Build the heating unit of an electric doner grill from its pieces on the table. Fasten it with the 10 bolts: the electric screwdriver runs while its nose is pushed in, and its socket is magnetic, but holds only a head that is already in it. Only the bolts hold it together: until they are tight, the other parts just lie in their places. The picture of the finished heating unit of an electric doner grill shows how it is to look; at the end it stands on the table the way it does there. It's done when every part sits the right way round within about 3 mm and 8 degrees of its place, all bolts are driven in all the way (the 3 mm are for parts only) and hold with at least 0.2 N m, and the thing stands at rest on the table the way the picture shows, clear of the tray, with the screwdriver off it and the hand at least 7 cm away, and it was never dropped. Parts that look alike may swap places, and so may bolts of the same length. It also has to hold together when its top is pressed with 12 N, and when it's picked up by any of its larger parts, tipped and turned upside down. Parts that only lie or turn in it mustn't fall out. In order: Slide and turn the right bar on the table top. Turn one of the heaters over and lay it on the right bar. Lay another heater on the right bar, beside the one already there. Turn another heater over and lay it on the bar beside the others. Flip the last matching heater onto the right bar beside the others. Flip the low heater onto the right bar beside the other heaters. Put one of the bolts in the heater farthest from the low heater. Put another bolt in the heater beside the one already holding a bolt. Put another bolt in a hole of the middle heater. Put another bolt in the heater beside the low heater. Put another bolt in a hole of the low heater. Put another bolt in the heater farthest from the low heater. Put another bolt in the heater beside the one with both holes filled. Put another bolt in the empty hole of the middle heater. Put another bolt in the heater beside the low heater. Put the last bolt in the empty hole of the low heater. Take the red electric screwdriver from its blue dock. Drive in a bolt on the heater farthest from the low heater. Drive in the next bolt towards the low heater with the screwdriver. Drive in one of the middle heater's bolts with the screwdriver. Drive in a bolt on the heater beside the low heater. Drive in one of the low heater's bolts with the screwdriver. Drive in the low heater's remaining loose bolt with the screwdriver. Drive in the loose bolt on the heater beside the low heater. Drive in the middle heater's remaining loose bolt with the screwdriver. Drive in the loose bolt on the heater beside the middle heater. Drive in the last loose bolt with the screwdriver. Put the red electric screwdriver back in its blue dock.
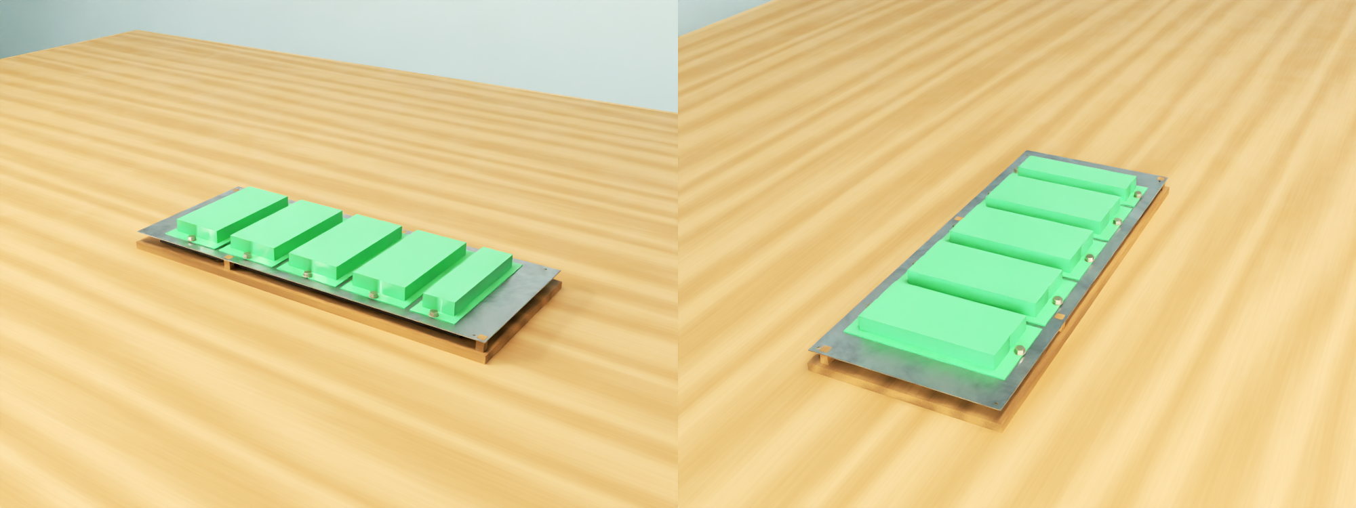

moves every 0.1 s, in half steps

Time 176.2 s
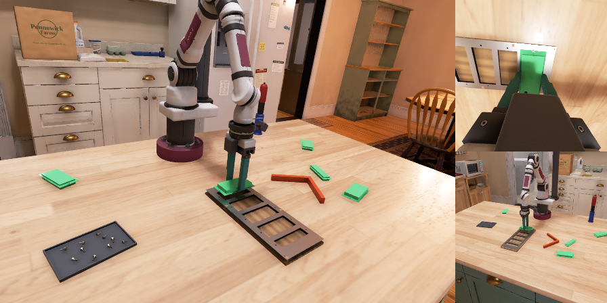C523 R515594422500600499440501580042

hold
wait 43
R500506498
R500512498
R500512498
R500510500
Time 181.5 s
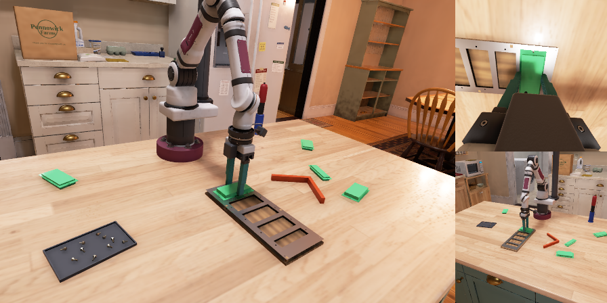C523 R515598421500600499440500580042

R500504500
R500506500
R500508500
hold
hold
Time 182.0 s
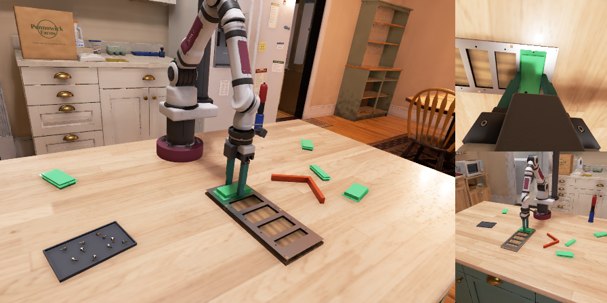C523 R515598421499600499440501580042

hold
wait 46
R500504500503500497500
R500498502504500493500
R502496501506500490500
hold
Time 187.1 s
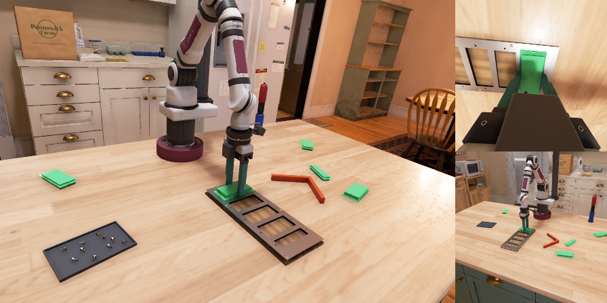C523 R515598422504600502440501580042

hold
hold
R500500500
R500502500
R500504500
R500506500
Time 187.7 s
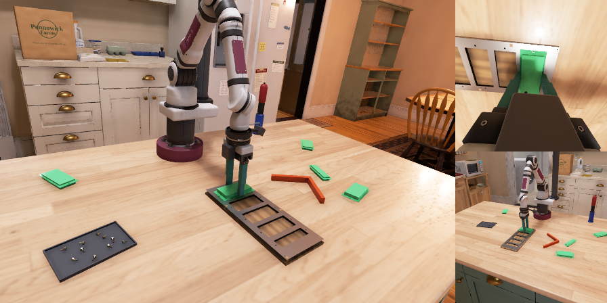C523 R515598422505600502440501580042

hold
R498508500
hold
hold
hold
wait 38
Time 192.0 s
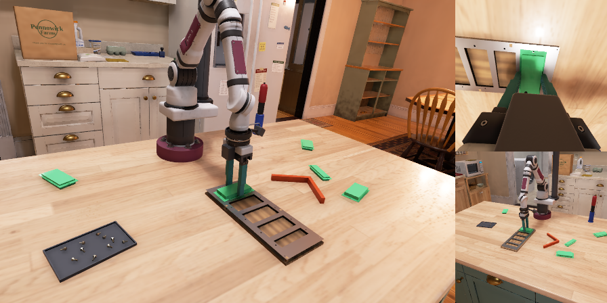C523 R515598422505600502440501580042

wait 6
R500504500499500502500
R498500499497500505500
R498496499494500508500
R498496499
hold
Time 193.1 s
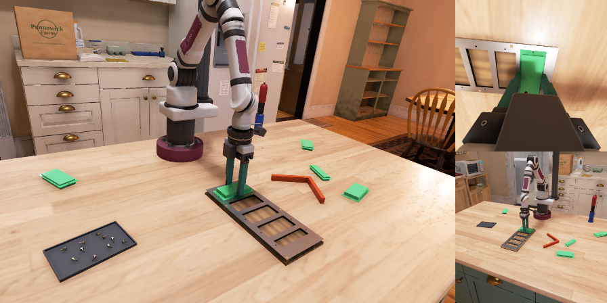C523 R515598422501600500440501580042

hold
R500500498
R500502498
R500504498
R498504500
R498504500
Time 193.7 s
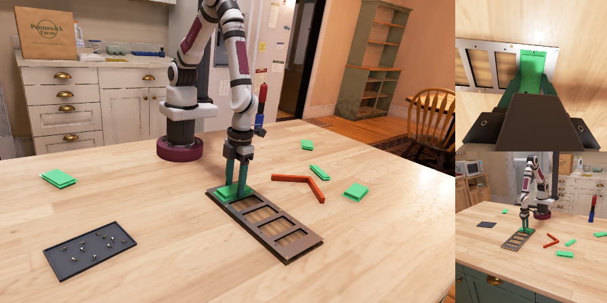C523 R515598421501600500440501580042

hold
hold
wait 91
R500502498500500500514
R500502498500500500504
hold
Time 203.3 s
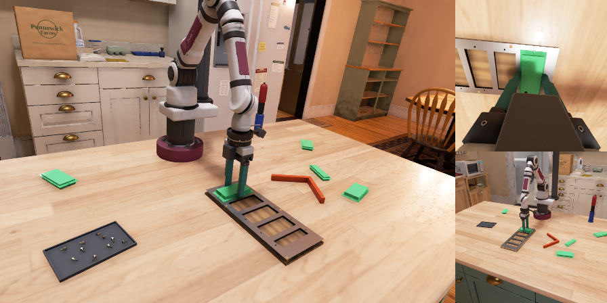C523 R515599421501600500440501580046

hold
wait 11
R500492500
R500474500
R515464501502500500500
R549470500509496494500
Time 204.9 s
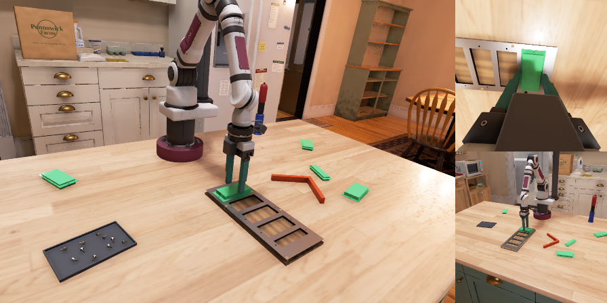C523 R516595421501600500440501580046

R582482498514494488512
R602490498517494484500
R611494500518494481500
R613496505520492481500
R612496514518492479500
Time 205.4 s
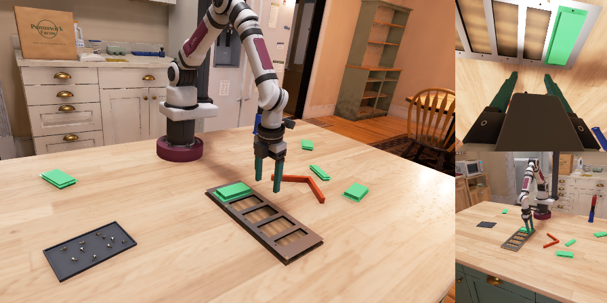C523 R540591422513598515436497576058

R611494518518494479500
R613496524518494479500
R614500528518494479500
R614502530516494480500
R614502530516494480500
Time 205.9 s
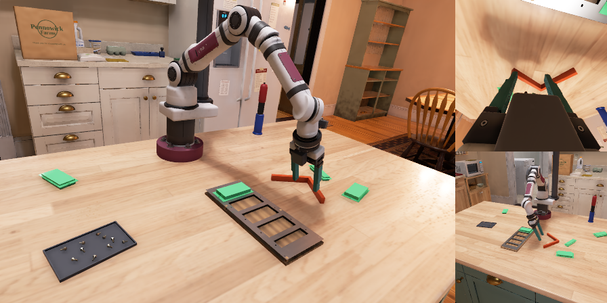C523 R569591428526592530431496572058

R617500531516496480500
R615498533515496478500
R613498534515496478500
R608500535516496480500
R601502533514496480500
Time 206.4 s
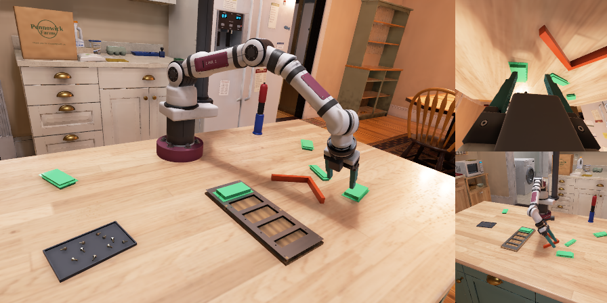C523 R597590436537582544427497568058

R588500532512498481500
R568504526511500485500
R539520517506500490500
R518528508
R507520502
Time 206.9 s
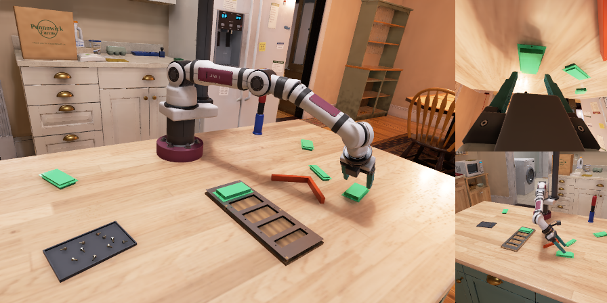C523 R611593442544575550425499566058

hold
hold
hold
hold
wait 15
R501504498
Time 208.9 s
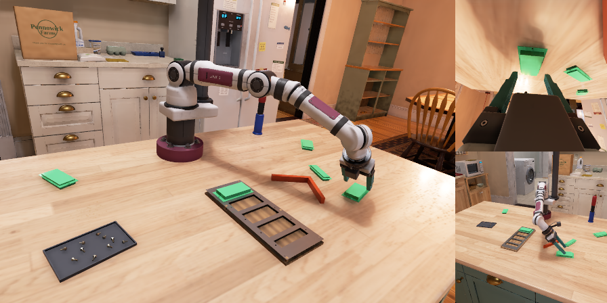C523 R612594442544575550425500567058

R503510497
R503516497501502498500
R501518498
R501516498
R502514500
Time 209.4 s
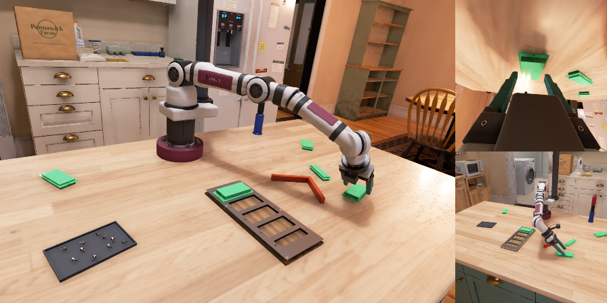C523 R612598442545574550426500567058

R500512500
R500508500
R500506500
hold
R500502500500500500460
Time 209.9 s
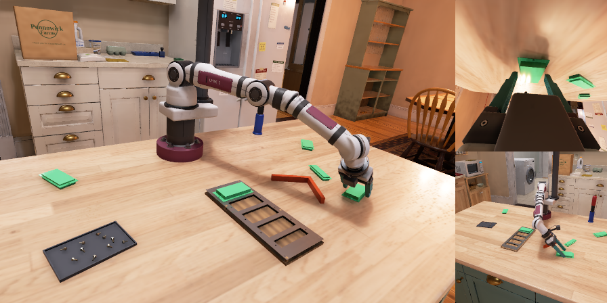C523 R612600442546574550426500567058

R500500500500500500460
R500500500500500500460
R500500500500500500460
R500500500500500500490
R500500500500500500490
R500500500500500500490
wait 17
R500484498
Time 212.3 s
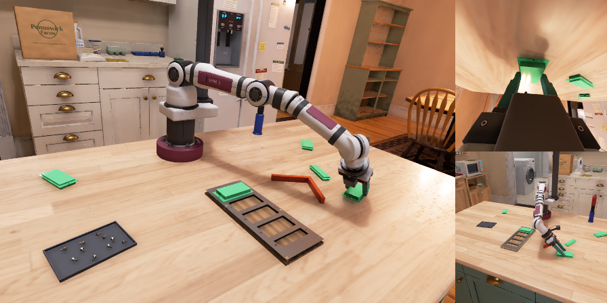C523 R612600442546574550426500567042

R497462497
R482454486
R459468475500502500500
R435482462500504502500
R419490456500504502500
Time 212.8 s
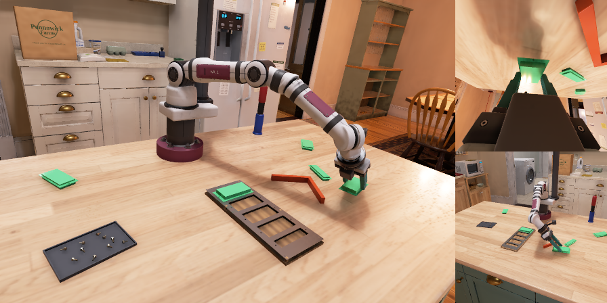C523 R605592437547574549427501569042

R406494453499504502500
R400496454499504502500
R397496457500504502500
R398498461500504502500
R398498463500506502500
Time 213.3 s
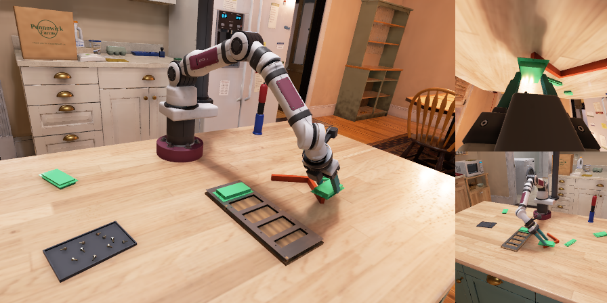C523 R580591426550574546431501572042

R402498460500504502500
R402498462500504502500
R401498467500504502500
R398498469500506502500
R397498474502506501500
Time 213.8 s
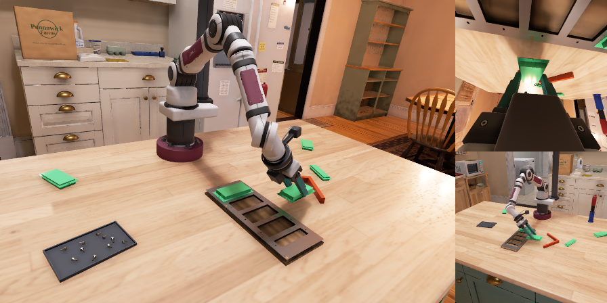C523 R555590417552574543435501576042

R397498476502506501500
R395494476500504502500
R398494480500504502500
R401496481500506502500
R424508486
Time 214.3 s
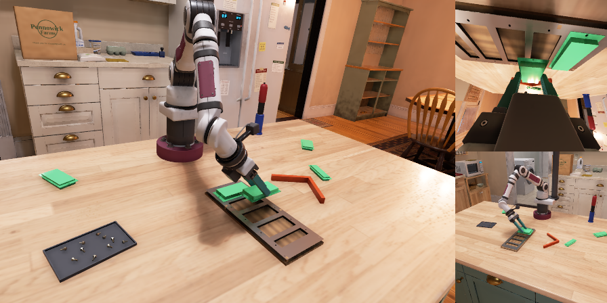C523 R529589411554574540440501580042

R459524494
R485524499
R496512499500500500500
hold
R500500500
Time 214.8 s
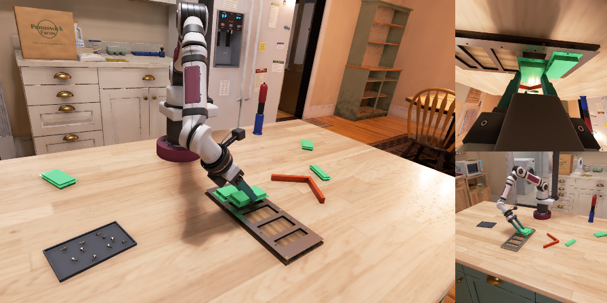C523 R524593410554574540440501580042

R500500500
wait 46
R500500500
R498504500500502500500
R496510501
R496510501
R498510500
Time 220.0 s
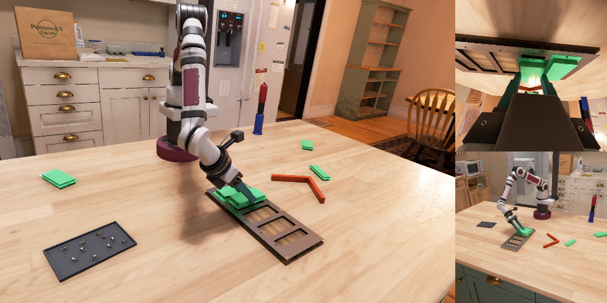C523 R523594410555574540441501580042

R500508500
R500506500
R500504500
R500504500
R500504500
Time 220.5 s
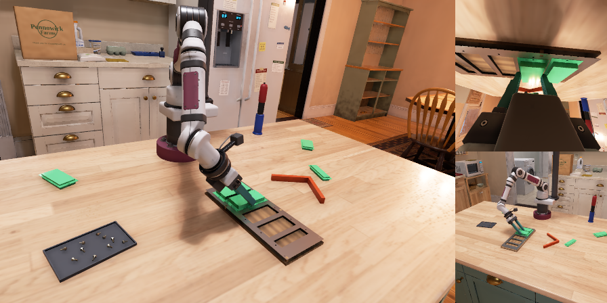C523 R523596410555574540441501580042

R500504500
R500504500
R500504500
hold
hold
hold
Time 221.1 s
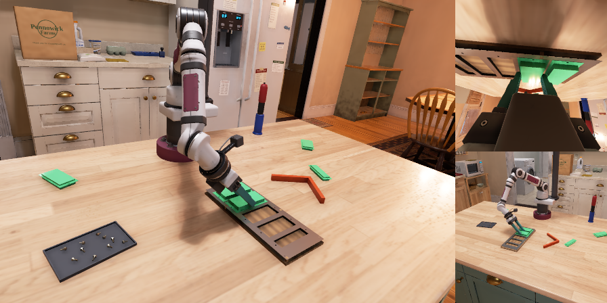C523 R523597410555574540441500580042

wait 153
R500502500500500500514
R500502500500500500504
hold
hold
hold
hold
hold
hold
hold
hold
hold
hold
hold
hold
hold
hold
hold
R500488500
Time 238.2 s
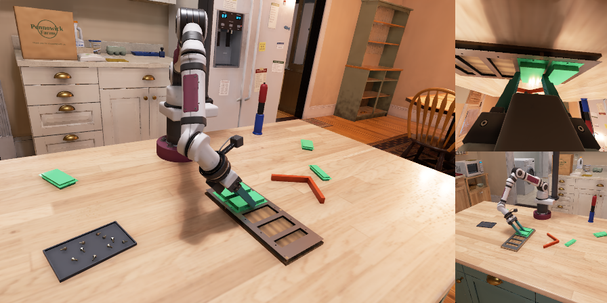C523 R523597410555574540441500580046

R500470500
R480464501500504508500
R445474501499510523500
R414488503498516535500
R398498504498520544500
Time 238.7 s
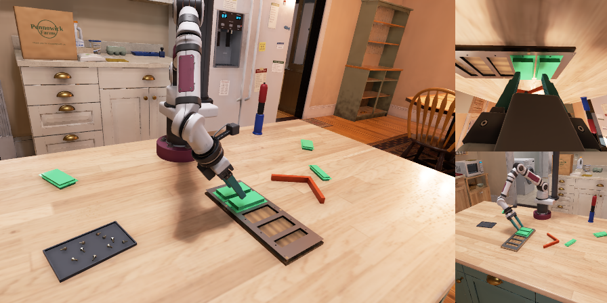C523 R514591411547581536447494584046

R392504506499522546520
R390502506499522548500
R390500506499522548500
R390498506498522550500
R390498506498522550500
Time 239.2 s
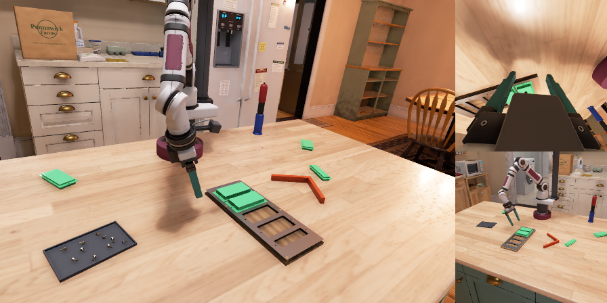C523 R486592412518594528471478593066

R388498507498522550500
R388500505500522549500
R388498505500524549500
R390496504498522550500
R387498503498522550500
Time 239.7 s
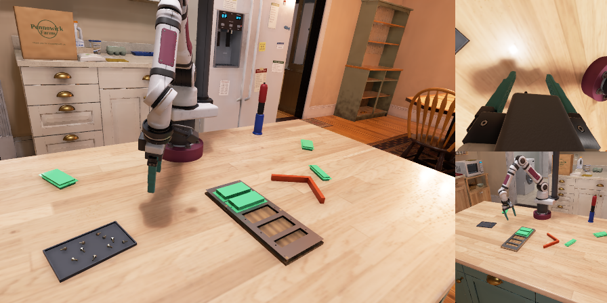C523 R457591413484595526501473596066

R387500503498522550500
R387502503498522550500
R388500505498522550500
R386500503498522552500
R387498503498522550500
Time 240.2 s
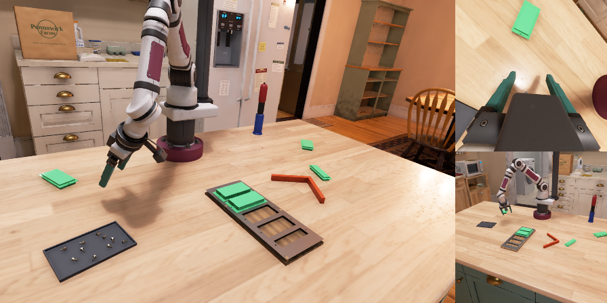C523 R428591414452582532530481594066

R387500503498522550500
R390500504497522548500
R394500505497520548500
R417508504499514537500
R451524502499508523500
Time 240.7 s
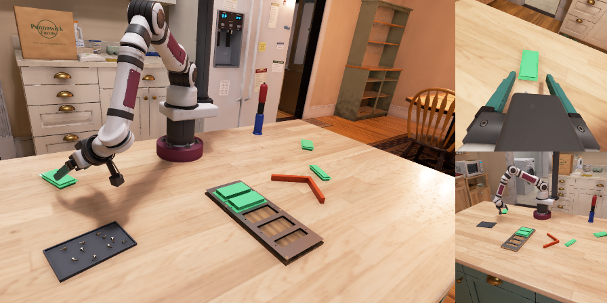C523 R402592415432560542551498586066

R480528501498502511500
R494518499
R498506500
hold
hold
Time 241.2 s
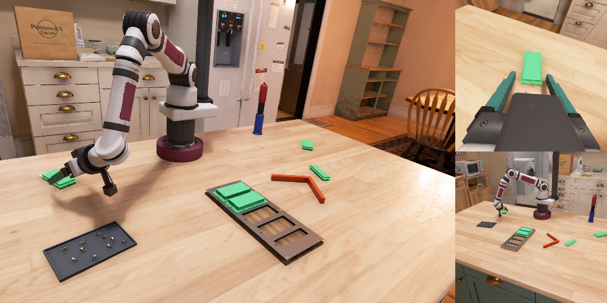C523 R399595415429557542552501585066

hold
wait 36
R502510501
R505518503
R503520503
R500518500
